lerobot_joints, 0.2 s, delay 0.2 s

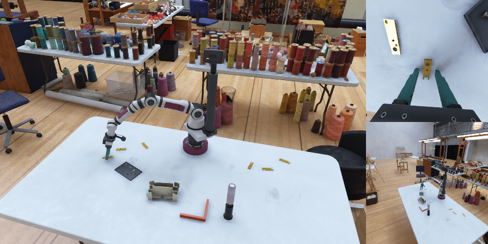R joints 18 63 65 -15 43 0, 553 -185 18, 23 -12 -96, 44 90 0, 42. Camera 774 1251 1174, -40 -73 -55, -88 48 0
{"j1.pos": 17.6, "j2.pos": 62.8, "j3.pos": 64.9, "j4.pos": -15.0, "j5.pos": 43.2, "j6.pos": 0.4, "grip.pos": 52}

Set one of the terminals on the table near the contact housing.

{"j1.pos": 17.6, "j2.pos": 63.0, "j3.pos": 65.1, "j4.pos": -15.0, "j5.pos": 42.9, "j6.pos": 0.6, "grip.pos": 16}
